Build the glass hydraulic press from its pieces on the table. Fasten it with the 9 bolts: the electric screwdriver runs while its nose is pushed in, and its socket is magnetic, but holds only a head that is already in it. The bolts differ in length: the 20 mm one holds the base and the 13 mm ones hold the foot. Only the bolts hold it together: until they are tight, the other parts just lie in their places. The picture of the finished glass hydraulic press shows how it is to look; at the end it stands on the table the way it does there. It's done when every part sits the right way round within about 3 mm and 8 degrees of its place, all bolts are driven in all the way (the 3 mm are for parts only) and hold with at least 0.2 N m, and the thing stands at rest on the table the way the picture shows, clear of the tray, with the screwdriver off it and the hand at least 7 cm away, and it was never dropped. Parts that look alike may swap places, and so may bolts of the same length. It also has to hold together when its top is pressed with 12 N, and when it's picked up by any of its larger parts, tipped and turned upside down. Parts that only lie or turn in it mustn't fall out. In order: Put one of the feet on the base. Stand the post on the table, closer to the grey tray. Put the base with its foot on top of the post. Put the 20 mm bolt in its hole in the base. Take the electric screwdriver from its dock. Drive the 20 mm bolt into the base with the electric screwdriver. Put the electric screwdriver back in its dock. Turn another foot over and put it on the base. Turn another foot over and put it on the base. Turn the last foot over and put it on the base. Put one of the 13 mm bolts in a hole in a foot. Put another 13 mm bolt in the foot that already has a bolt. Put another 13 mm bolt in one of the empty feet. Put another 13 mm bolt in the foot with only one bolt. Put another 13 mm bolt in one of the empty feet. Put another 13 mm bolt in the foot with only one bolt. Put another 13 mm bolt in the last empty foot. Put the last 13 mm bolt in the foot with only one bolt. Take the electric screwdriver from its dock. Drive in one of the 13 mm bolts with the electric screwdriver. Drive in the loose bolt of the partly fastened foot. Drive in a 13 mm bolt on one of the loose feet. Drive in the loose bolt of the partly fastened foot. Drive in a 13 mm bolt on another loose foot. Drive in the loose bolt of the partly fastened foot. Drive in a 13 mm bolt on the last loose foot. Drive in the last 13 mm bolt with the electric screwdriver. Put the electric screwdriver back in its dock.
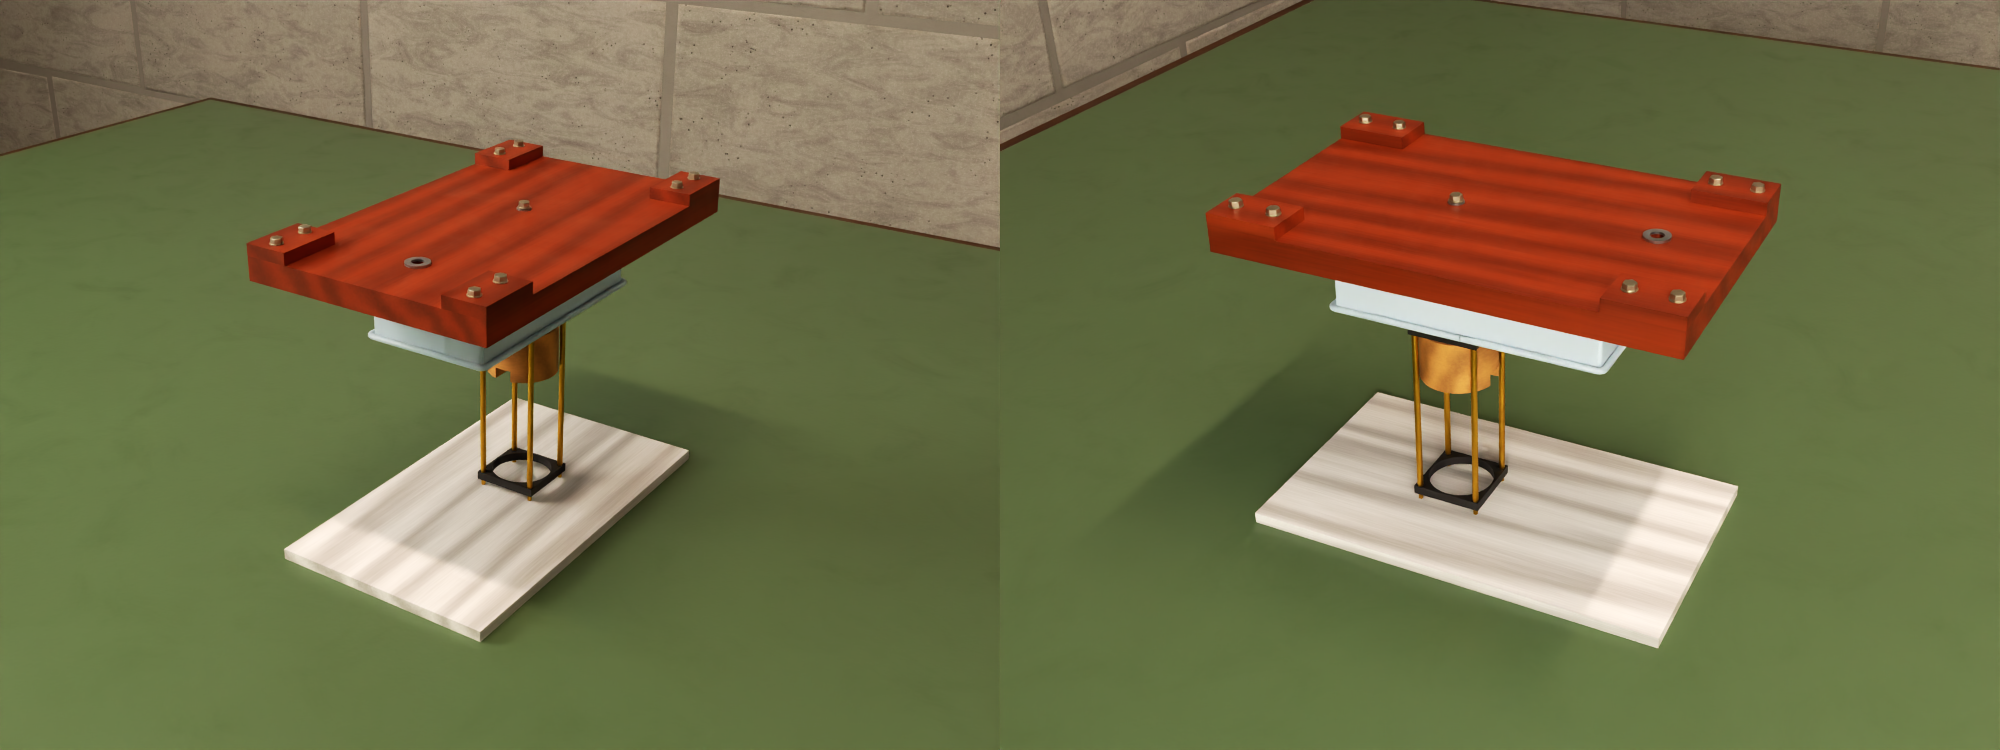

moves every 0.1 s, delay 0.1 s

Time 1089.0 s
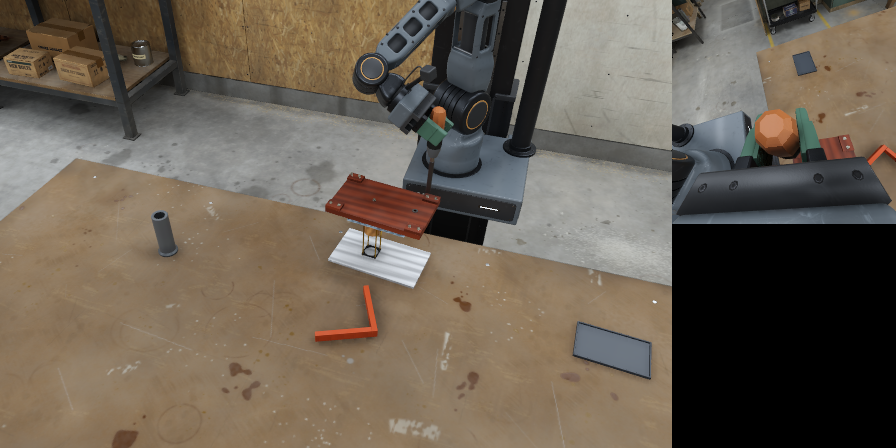C541 R563662507578549460454501411029e585603574

hold
hold
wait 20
R500497500
R499495500
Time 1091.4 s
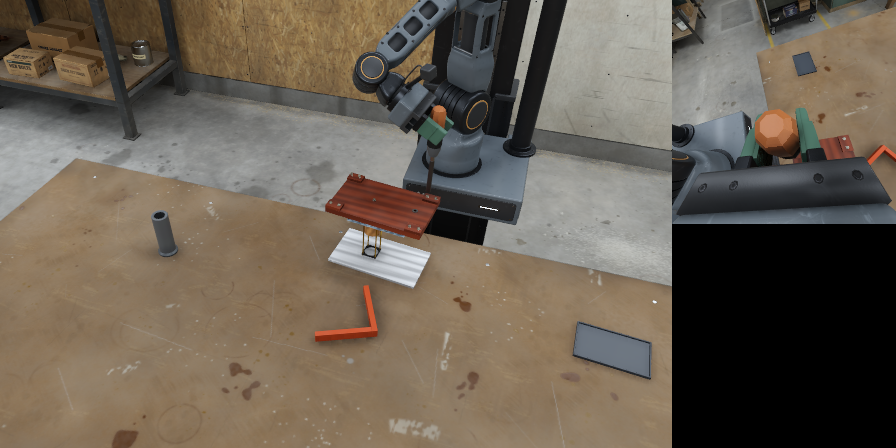C541 R563662507578549460454501411029e585603574

R494494503500502500500
R485495506500504500500
R476496509500506500500
R470498511500508500500
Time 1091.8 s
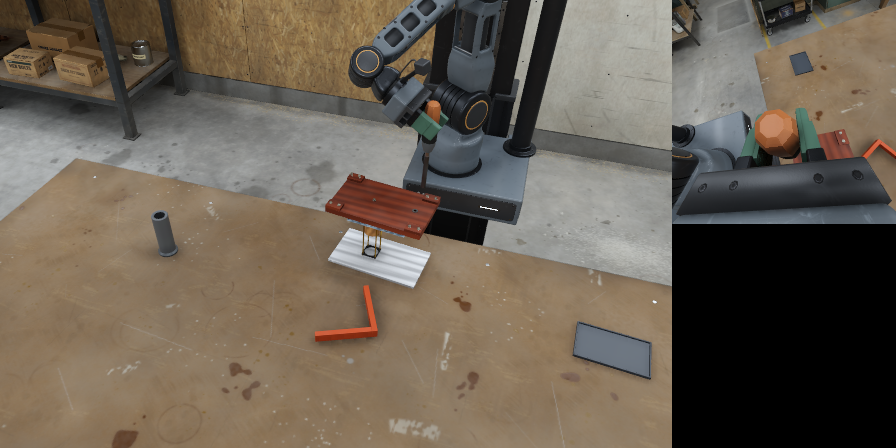C541 R559659508576549457450500413029e586603574

R466499513500509500500
R464499515500509500500
R462499516500510500500
R461499516500511500500
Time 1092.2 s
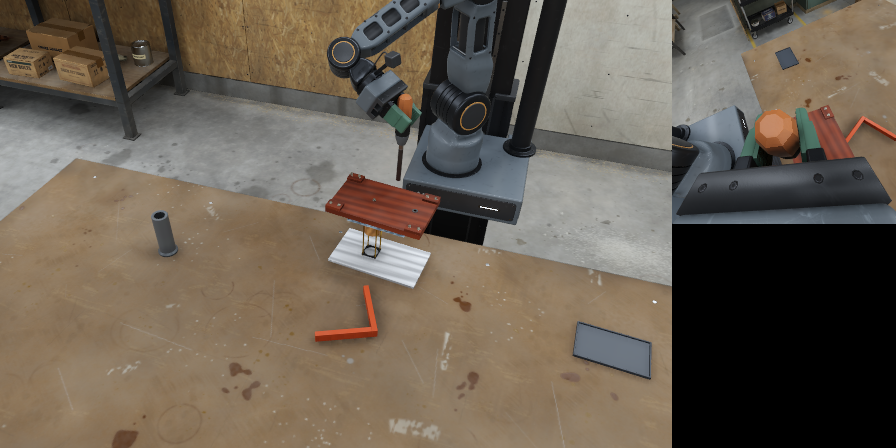C541 R544659514570549447439500421029e582603572

R463500516500510500500
R465501515500509500500
R470501513500508500500
R476501511500507500500
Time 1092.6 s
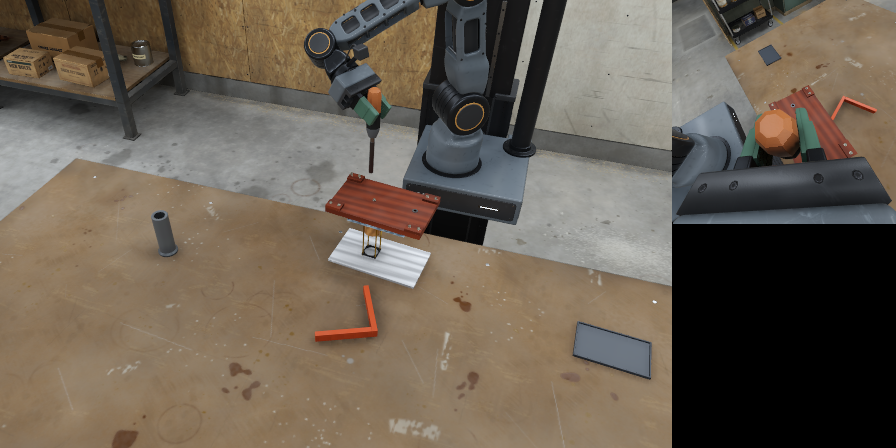C541 R529659521561548438429501430029e575604571

R485503506500504500500
R494505502
R499505500
hold
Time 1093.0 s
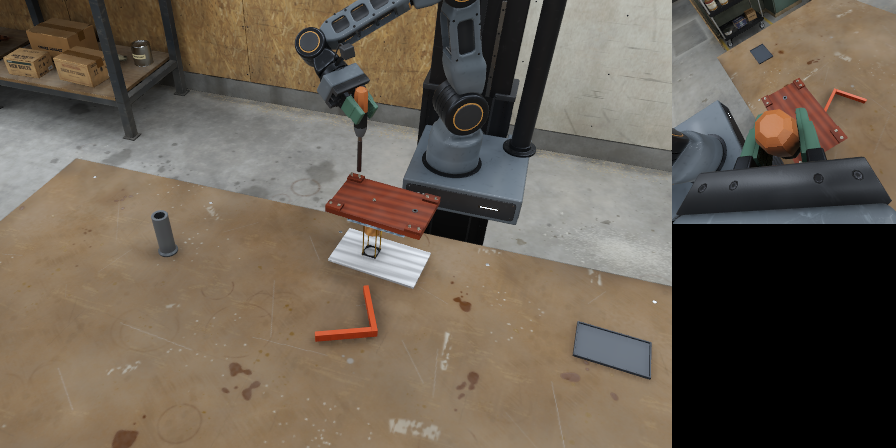C541 R523661523558548435425501434029e571604571

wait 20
R501500500
R501503500
R501505500
R500506500
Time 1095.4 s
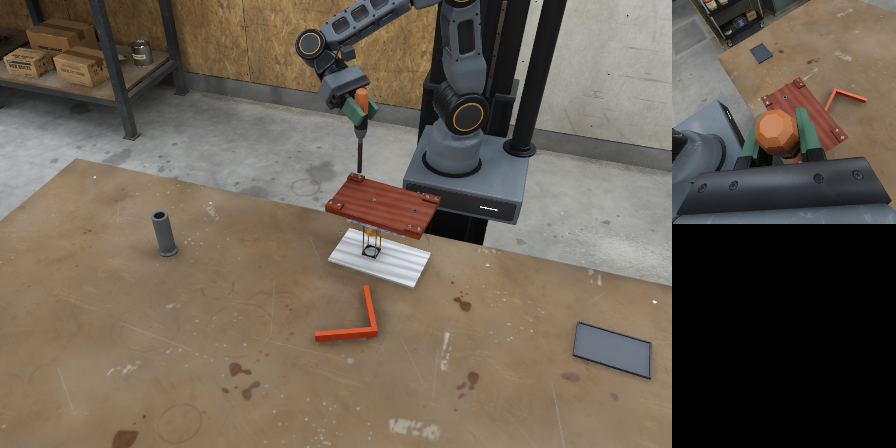C541 R524662523558548435425500434029e571604571

R500506500
R500505500
R500503500
hold
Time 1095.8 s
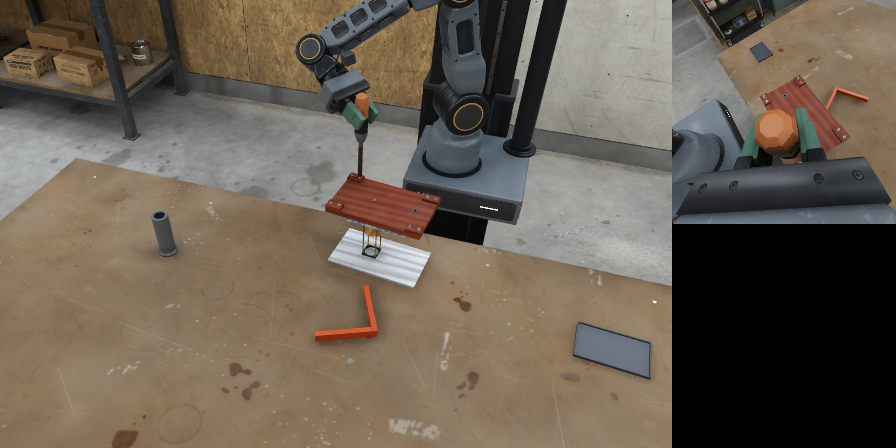C541 R524664523558548435425501434029e570604570

hold
R499503500
hold
hold
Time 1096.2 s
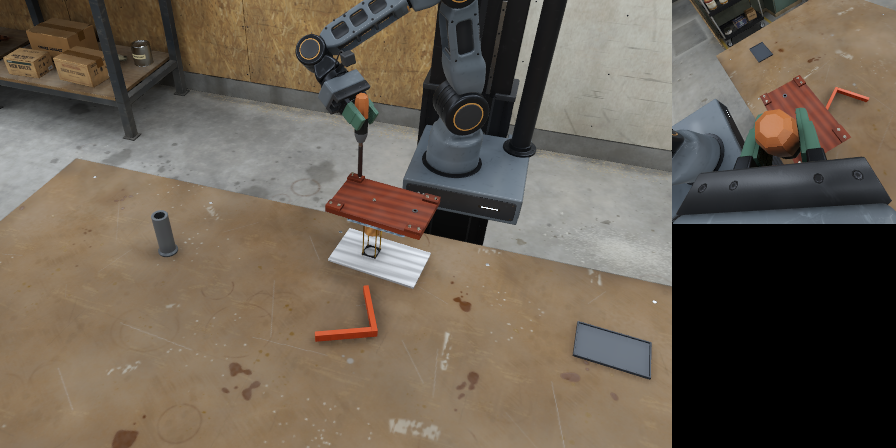C541 R524664523559548435425501434029e570605570

hold
R500502499
hold
hold
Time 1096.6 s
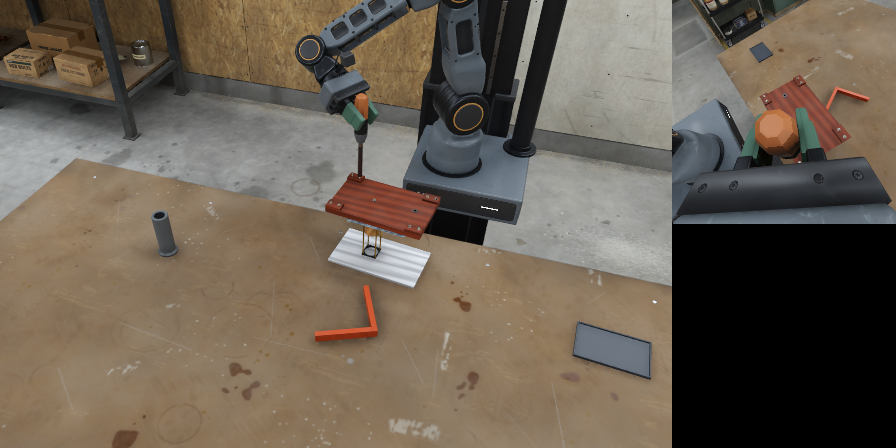C541 R524664523559548435425501434029e569605570

R500503500
hold
hold
hold
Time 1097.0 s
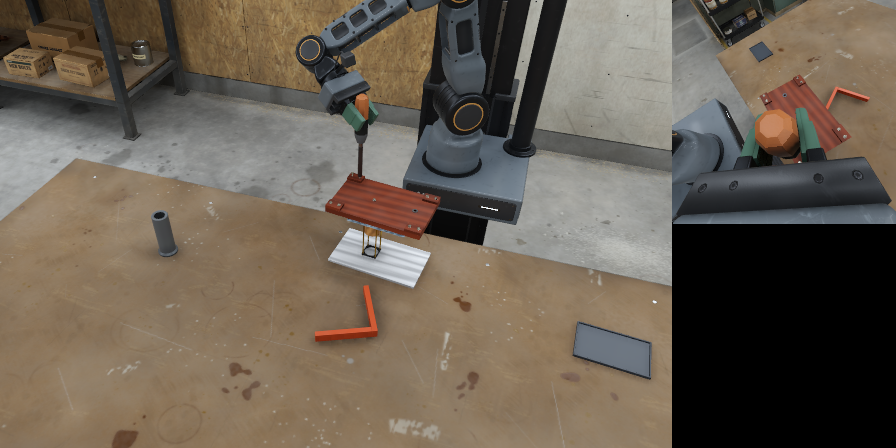C541 R524665523559548435425501434029e569605570

hold
hold
hold
hold
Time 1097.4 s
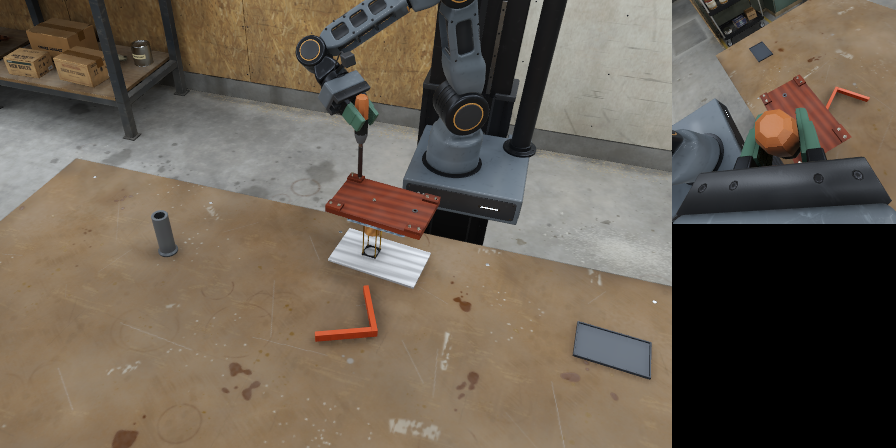C541 R524665523559548435425501434029e569605570

hold
R499503500
hold
hold
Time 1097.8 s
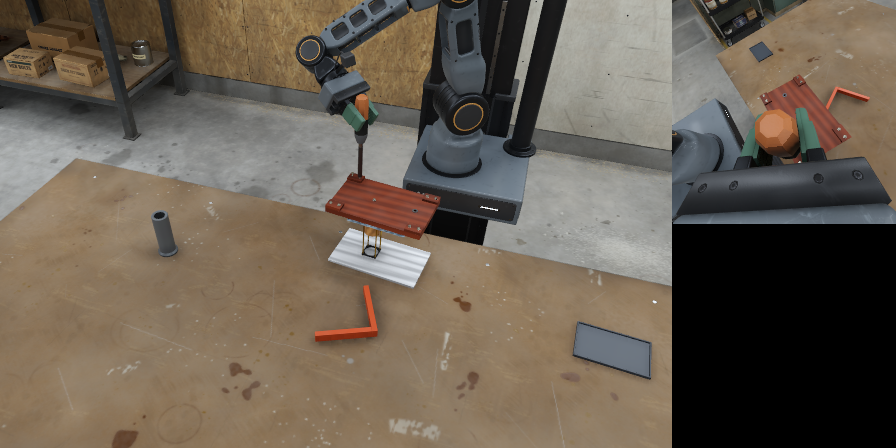C541 R524665523559548435425501433029e569605570

hold
hold
R500503499
hold
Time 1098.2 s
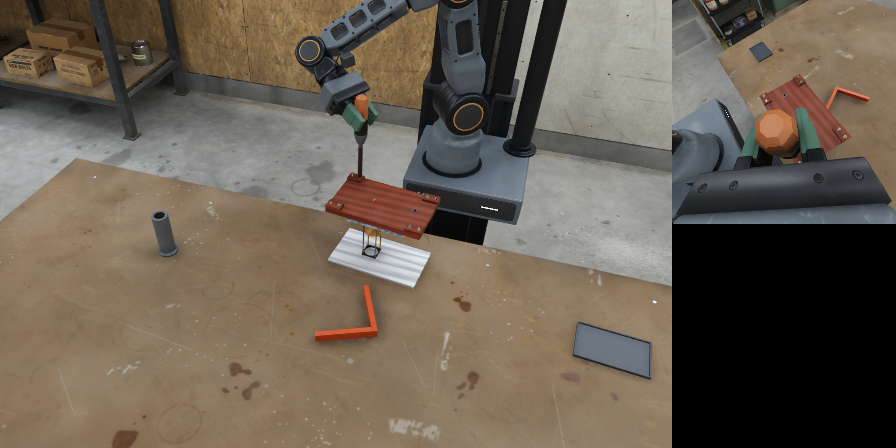C541 R524665523559548435425501433029e569605570

hold
hold
hold
hold
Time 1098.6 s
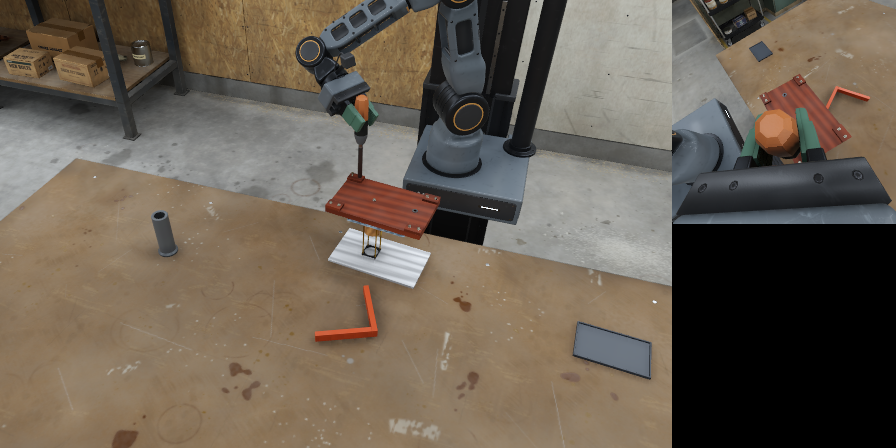C541 R524665523559548435425501434029e569605570

R500503500
hold
hold
hold
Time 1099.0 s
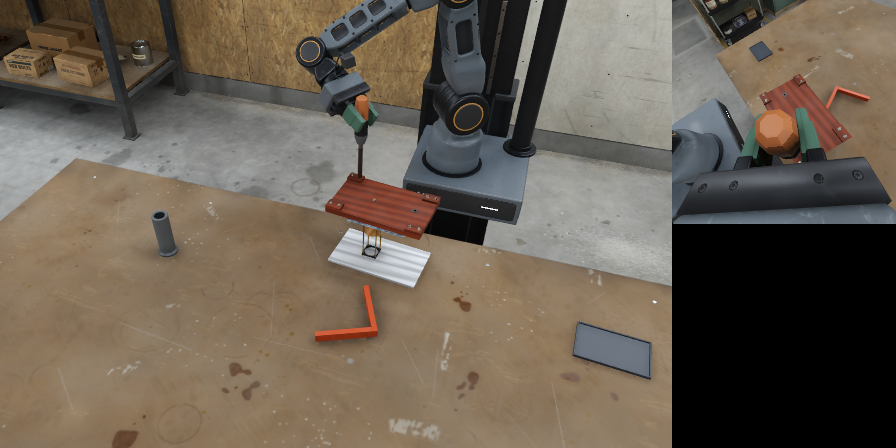C541 R524665523558548435425501434029e569605570

hold
hold
R499503500
hold
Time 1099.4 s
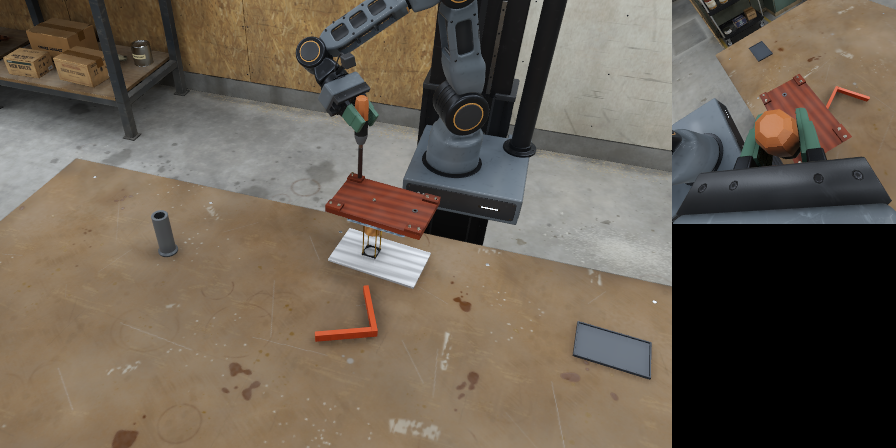C541 R524665523558548435425501434029e569605570

hold
hold
hold
hold
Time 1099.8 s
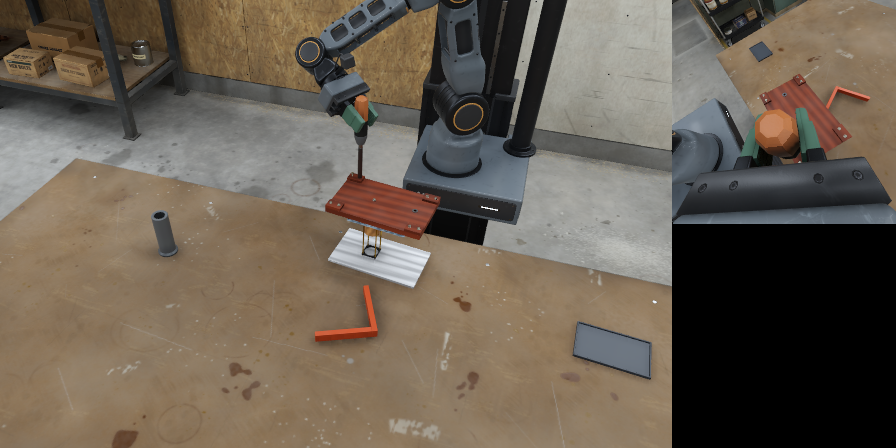C541 R524666523559548435425501434029e569605570

R500503499
hold
hold
hold
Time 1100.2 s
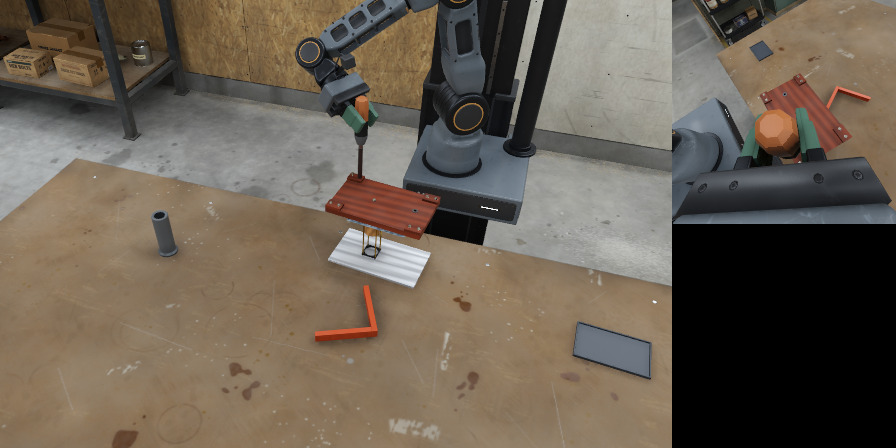C541 R524666523559548435426501433029e569605570

hold
hold
hold
hold
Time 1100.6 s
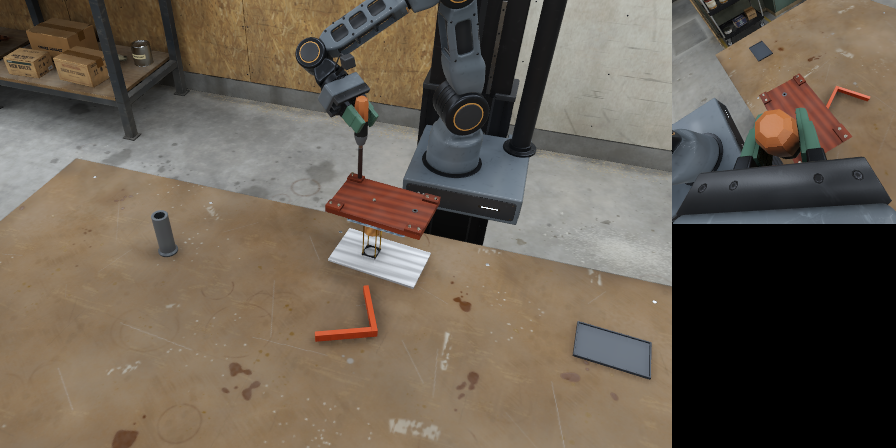C541 R524666523559548435425501434029e569605570

hold
hold
hold
R500501500500499501500
